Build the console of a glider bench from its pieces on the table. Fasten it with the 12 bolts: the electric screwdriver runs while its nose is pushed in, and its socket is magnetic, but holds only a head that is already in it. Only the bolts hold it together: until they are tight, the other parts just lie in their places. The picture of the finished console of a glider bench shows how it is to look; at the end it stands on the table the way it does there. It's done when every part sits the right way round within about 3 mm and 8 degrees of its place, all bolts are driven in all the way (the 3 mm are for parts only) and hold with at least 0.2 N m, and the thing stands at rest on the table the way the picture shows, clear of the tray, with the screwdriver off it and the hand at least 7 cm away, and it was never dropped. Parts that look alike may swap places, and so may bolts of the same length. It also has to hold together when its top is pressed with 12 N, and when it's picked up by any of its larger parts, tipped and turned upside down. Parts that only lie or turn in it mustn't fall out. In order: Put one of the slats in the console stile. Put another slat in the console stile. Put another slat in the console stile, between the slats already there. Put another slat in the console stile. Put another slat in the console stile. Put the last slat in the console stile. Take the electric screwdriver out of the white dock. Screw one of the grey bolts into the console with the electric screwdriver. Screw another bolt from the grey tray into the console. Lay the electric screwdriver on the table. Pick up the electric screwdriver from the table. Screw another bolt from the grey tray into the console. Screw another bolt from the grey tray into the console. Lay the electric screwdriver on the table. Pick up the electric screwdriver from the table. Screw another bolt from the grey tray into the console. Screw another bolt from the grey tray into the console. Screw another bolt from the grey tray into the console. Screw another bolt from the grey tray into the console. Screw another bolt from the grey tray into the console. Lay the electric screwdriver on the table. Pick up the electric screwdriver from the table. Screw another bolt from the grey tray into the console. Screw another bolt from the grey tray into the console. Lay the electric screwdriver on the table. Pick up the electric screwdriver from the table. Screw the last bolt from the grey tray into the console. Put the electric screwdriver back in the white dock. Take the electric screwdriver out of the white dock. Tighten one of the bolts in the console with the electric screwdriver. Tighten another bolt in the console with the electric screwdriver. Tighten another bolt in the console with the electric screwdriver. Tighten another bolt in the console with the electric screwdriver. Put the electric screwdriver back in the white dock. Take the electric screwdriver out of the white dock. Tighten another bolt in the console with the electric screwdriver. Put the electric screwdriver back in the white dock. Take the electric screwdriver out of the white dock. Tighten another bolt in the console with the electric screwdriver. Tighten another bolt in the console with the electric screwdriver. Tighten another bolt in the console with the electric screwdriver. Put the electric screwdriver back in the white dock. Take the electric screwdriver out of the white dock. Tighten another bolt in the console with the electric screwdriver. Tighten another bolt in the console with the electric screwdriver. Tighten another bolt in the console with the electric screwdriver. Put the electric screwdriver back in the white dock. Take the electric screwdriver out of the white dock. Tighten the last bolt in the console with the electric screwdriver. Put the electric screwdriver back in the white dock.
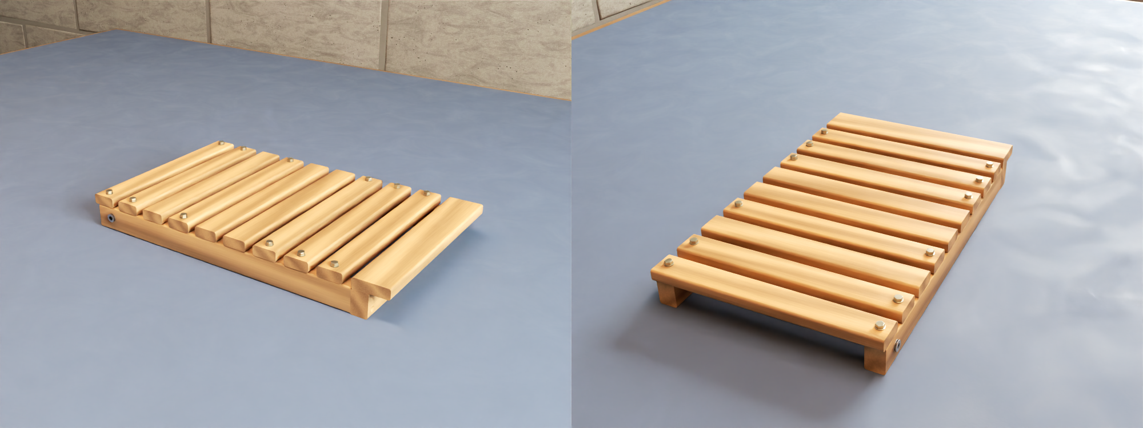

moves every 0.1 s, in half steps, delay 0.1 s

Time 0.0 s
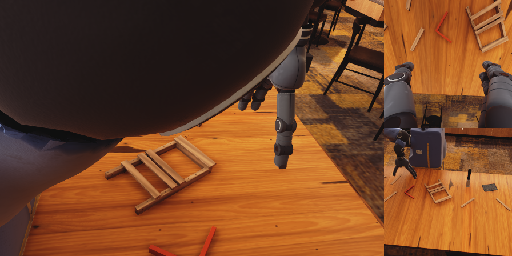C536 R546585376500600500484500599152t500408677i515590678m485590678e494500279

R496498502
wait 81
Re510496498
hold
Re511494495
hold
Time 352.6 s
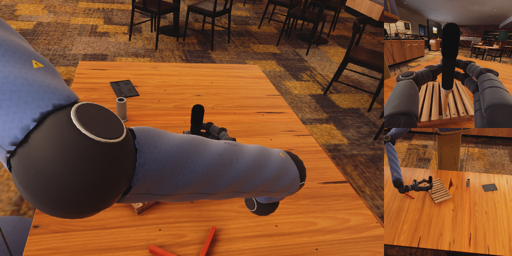C536 R516627421445501584584500555021t500478675i515522677m485522677e475554312

R490490502
hold
R494494502
hold
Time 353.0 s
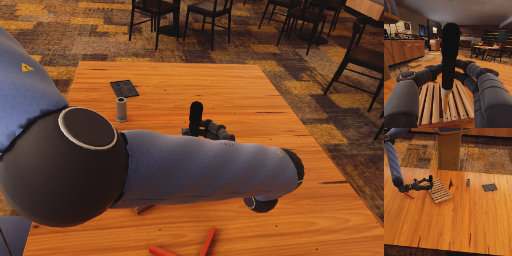C536 R515625422445501584584500555021t500478675i515522677m485522677e473554310

hold
hold
hold
hold
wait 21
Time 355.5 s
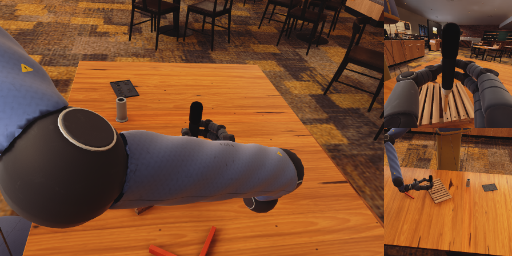C536 R515625422445501584584500555021t500478675i515522677m485522677e473554310

hold
hold
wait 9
R499500503
R504506505
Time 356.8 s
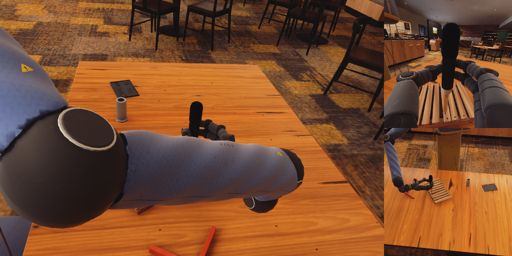C536 R515625422445501584584500555021t500478675i515522677m485522677e474554311

R504508505
R502510504
R497504503
R494498502
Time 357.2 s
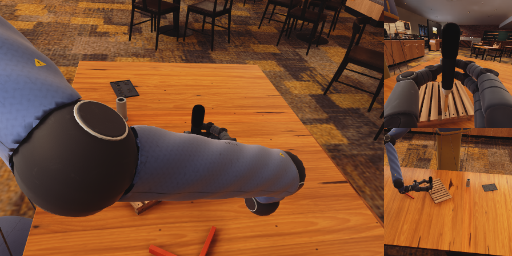C536 R517628422445501584584500555021t500478675i515522677m485522677e476554314

hold
hold
hold
hold
hold
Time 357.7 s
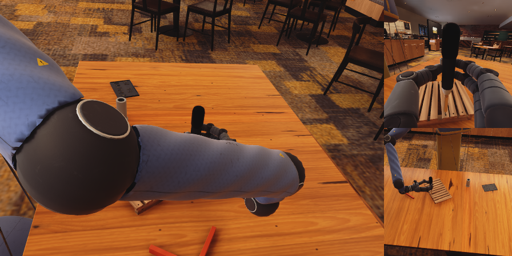C536 R517628422445501584584500555021t500478675i515522677m485522677e476554314

R494498502
R494502502
R494504502
R494502502
hold
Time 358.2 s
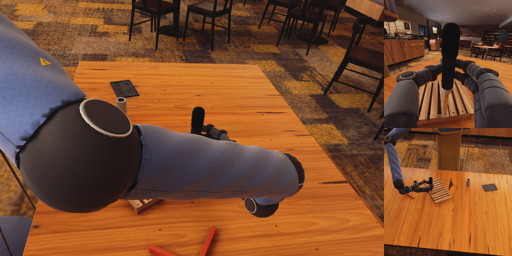C536 R517630422445501584584500555021t500478675i515522677m485522677e476554315

hold
hold
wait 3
R494498502
R492502501
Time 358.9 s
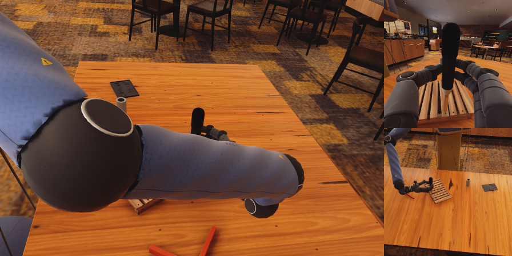C536 R517630422445501584584500555021t500478675i515522677m485522677e476554315

R489500500m500484493
R488498497
R490498498
R491502499m500484494
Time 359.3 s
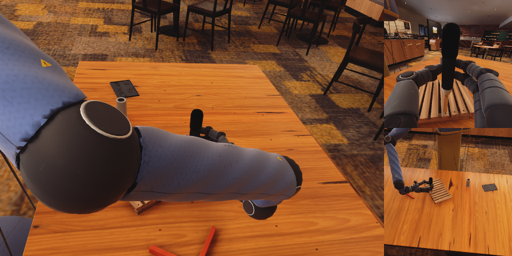C536 R516631422445501584584500555021t500478675i515522677m485522677e476555315

R494502502
hold
R494496502
hold
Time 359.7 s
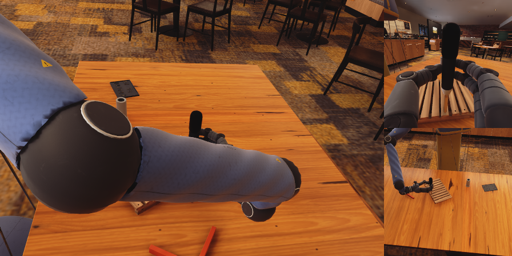C536 R516632421445501584584500555021t500478675i515522677m485522677e476555315

hold
hold
hold
R500494504
R502494506
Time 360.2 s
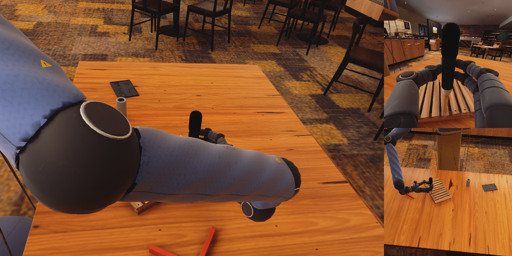C536 R516632422445501584584500555021t500478675i515522677m485522677e476555315

R502494504
R496494502
R488494497
R482494493
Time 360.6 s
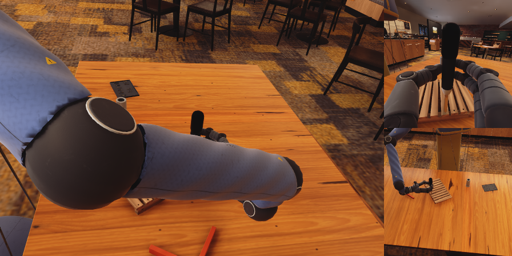C536 R516632422445501584584500555021t500478675i515522677m485522677e477555316

R484494494
hold
R501494508
R506494515
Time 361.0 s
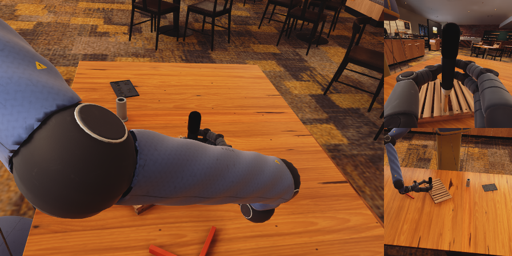C536 R515632420445501584584500555021t500478675i515522677m485522677e475555314

R504494514
hold
R488494497
R481494491
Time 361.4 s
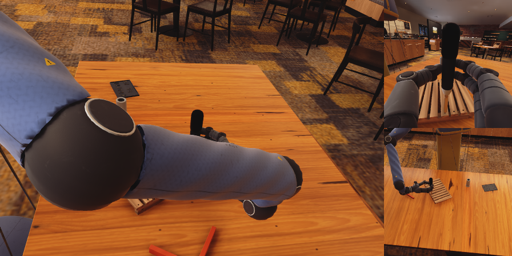C536 R516632422445501584584500555021t500478675i515522677m485522677e476555316

R483494492
hold
R501496508
R507496517
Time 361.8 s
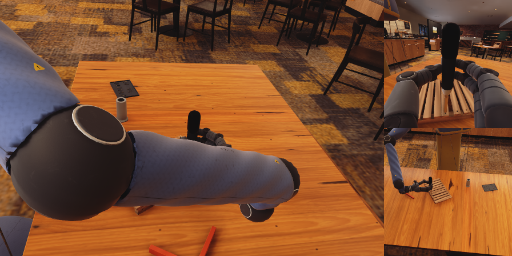C536 R515632421445501584584500555021t500478675i515522677m485522677e475555314

R505494513
R498492505
R487494495
R480494489
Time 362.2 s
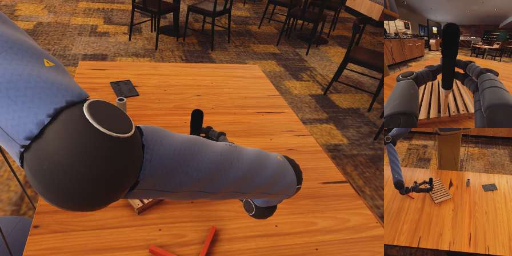C536 R516631422445501584584500555021t500478675i515522677m485522677e476555315

R484494494
hold
R498496505
R503494507
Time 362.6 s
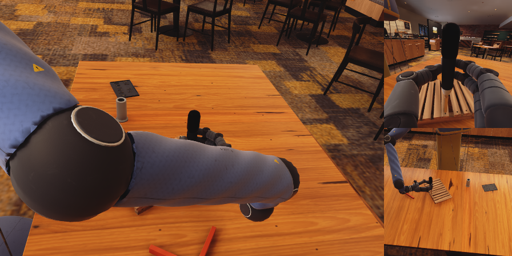C536 R514631421445501584584500555021t500478675i515522677m485522677e474555313

R502494506
hold
Rt500519492
hold
Re514506527
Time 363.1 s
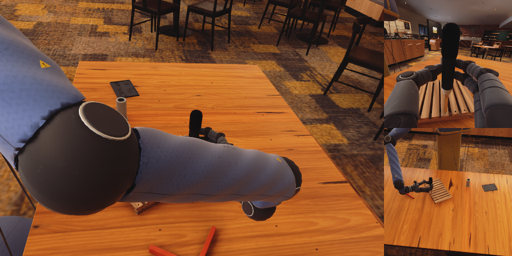C536 R516631421445501584584500555021t500478675i515522677m485522677e475555315

R494494502
hold
R493500503
R493504503m500485495e514490513
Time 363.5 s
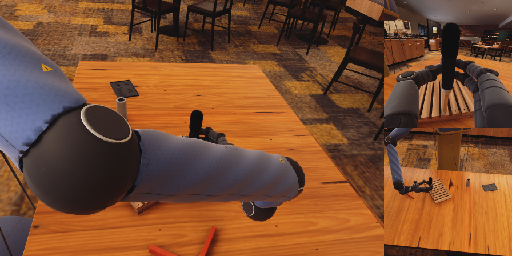C536 R516631421445501584584500555021t500478675i515522677m485522677e476557316

R493506503
R494506502e513492510
R494506502
hold
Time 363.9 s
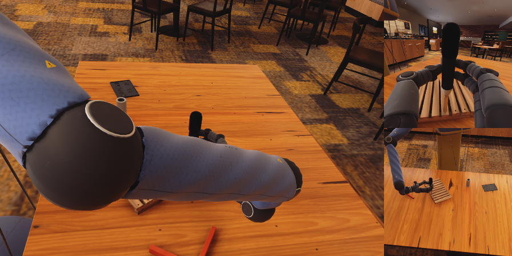C536 R516633422445501583583500555021t500478675i515522677m485522677e477556317

hold
hold
hold
hold
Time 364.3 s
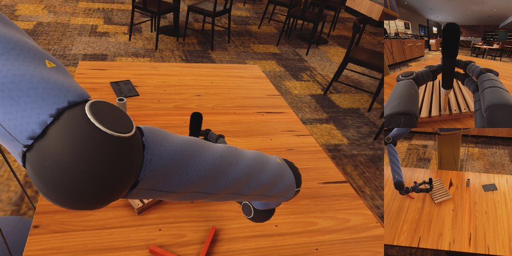C536 R516633422445501584584500555021t500478675i515522677m485522677e477556317

hold
hold
Rm500484494
R494500502500500500500t500516494i500484494m500482493
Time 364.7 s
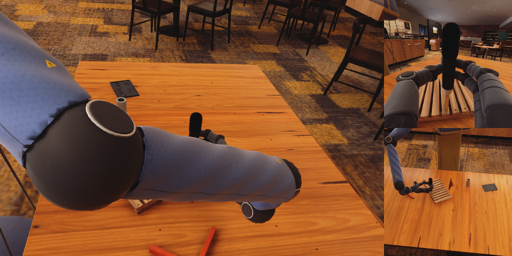C536 R515633421445501583583500555021t500480674i515523678m485523678e477556317

Rt500508498i500490498m500491498
Rt500506500i500493499m500494500
Rt500506499i500494499
R494494502t500508497i500492498m500493498
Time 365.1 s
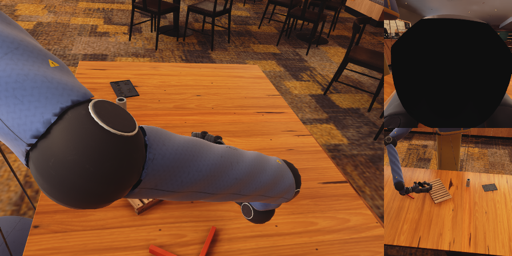C536 R516634421445501583583500555000t500496670i515507674m485507674e477556317

Rt500509496i500491497m500491497
hold
Rt500509496i500491497m500491497
Rt500510496
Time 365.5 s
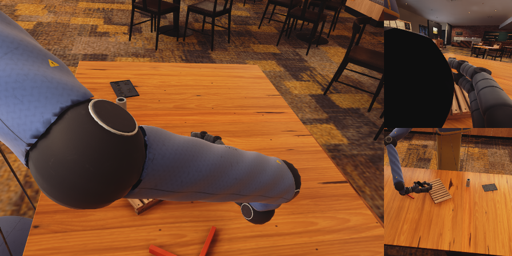C536 R516634421445500583583500555000t500496671i515506674m485506674e477556317

Rm500491497
Rt500511495i500490496m500490496
Rt500511495
Ri500489495
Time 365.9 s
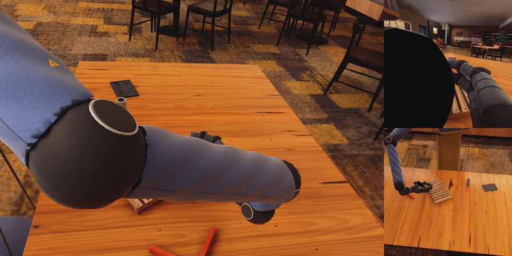C536 R516634421445500583583500555000t500497671i515506675m485506675e477556317

Rt500512494m500489495
Ri500489495
hold
hold
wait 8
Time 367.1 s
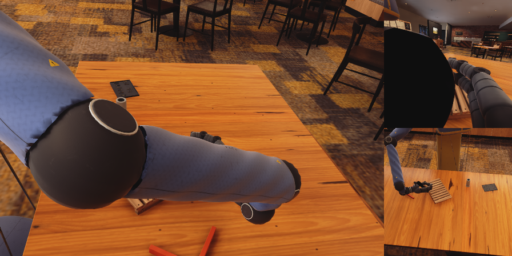C536 R516634421445500583583500555000t500497672i515506675m485506675e477556317

hold
hold
hold
hold
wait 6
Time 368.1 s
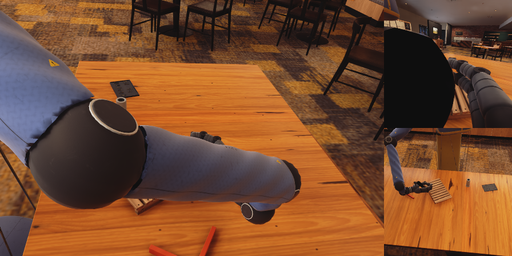C536 R516634421445500583583500555000t500497672i515506675m485506675e477556317

hold
hold
hold
hold
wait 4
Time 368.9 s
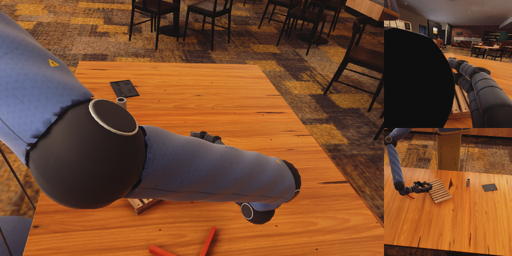C536 R516634421445500583583500555000t500497672i515506675m485506675e477556317

hold
hold
hold
hold
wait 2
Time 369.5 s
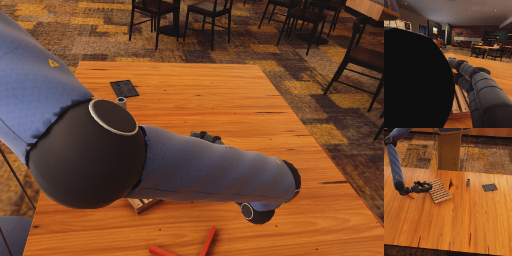C536 R516634421445500583583500555000t500497672i515506675m485506675e477556317

hold
hold
hold
hold
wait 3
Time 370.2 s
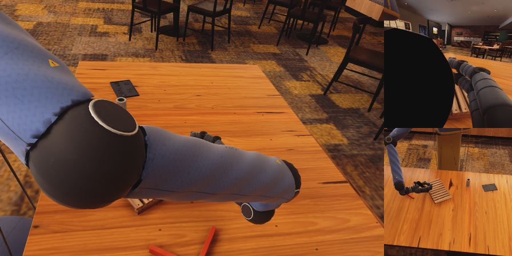C536 R516634421445500583583500555000t500497672i515506675m485506675e477556317

hold
hold
hold
hold
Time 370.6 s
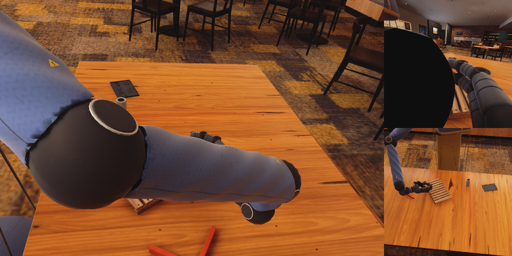C536 R516634421445500583583500555000t500497672i515506675m485506675e477556317

hold
hold
hold
hold
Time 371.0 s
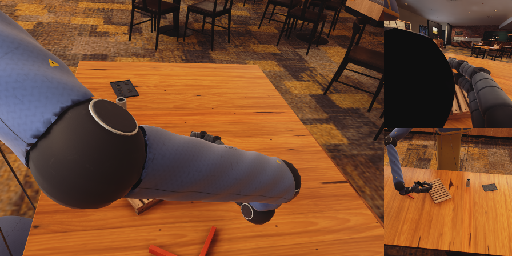C536 R516634421445500583583500555000t500497672i515506675m485506675e477556317

hold
hold
hold
hold
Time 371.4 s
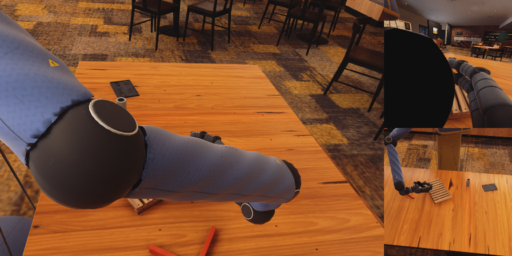C536 R516634421445500583583500555000t500497672i515506675m485506675e477556317

hold
hold
hold
hold
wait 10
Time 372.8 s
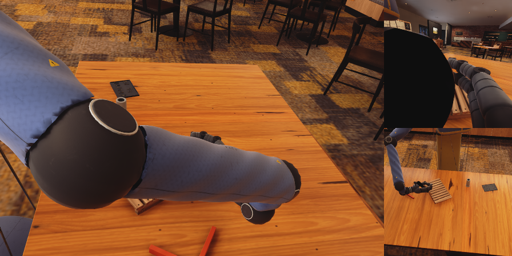C536 R516634421445500583583500555000t500497672i515506675m485506675e477556317

hold
hold
hold
hold
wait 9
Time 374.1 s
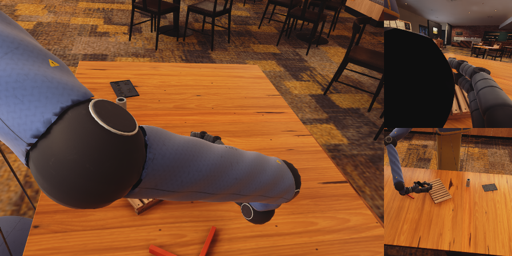C536 R516634421445500583583500555000t500497672i515506675m485506675e477556317

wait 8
Rt500510495i500490496m500490496
Rt500503499i500496499m500496499
R494492502t500493504i500504502m500504502
R493482505500500500500t500489504i500507502m500507502
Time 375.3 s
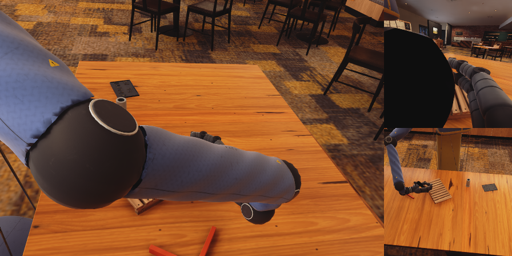C536 R516633421445500583583500555000t500495673i515507676m485507676e477556317

R492474508503500501500t500488504i500507502m500507502
R492472508t500490503e501490491
R492474508t500493502
R491474508500500500500
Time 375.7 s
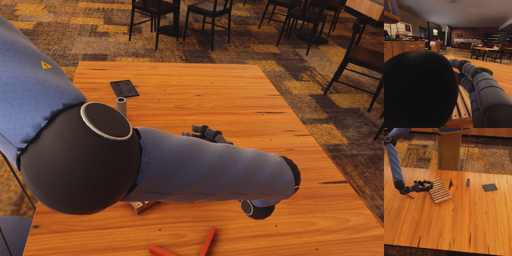C536 R515628423445499583583500555008t500482677i515513678m485513678e475555314

R488478514497500499500t500499500
R486484519494500496500
R484488520490500491500t500502500
R481492521485500491500t500502500
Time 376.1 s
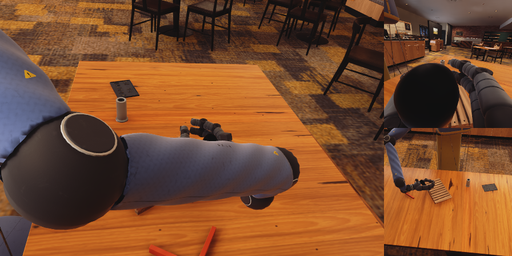C536 R513626425444502583583500556010t500481677i515513678m485513678e473557312

R481492521485502491500t500503500
R483494520485502491500t500502499
R484494520485500489500t500502499
R485494521486500488500
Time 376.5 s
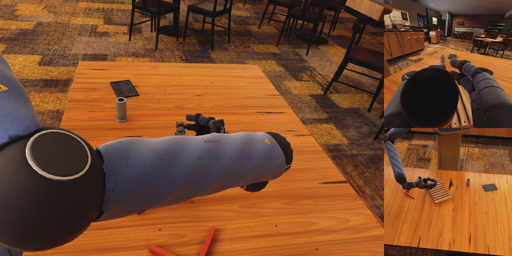C536 R510626430445514582583500555007t500484677i515513678m485513678e468558306

R485494521487500490500
R483498520485500491500
R484500520485502489500
R484504518485502489500
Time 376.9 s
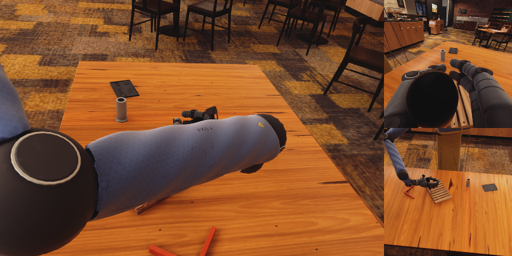C536 R507626435446527580583500556006t500485677i515513678m485513678e467557304

R484506518485500491500
R484504520487500490500
R486506519487500490500
R486506517487500490500
